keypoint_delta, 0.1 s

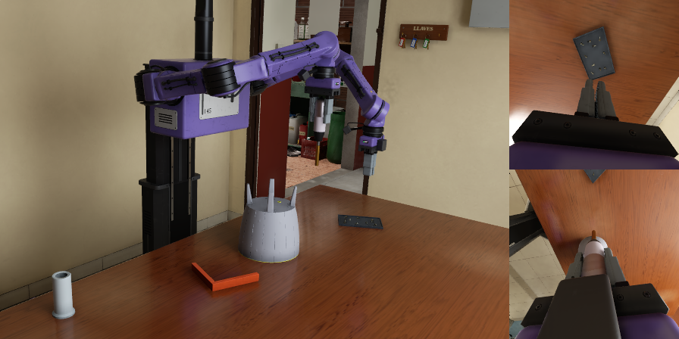R 207 240 1536, 0 100 -1, 80 0 -60, 35. L 399 431 1658, 0 100 0, 60 0 80, 8. Base. Camera 619, 1 26 97, 100 -4 0

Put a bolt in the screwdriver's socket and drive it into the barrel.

R499501500507499494492499506 L499500500504499504498499496 B500500500
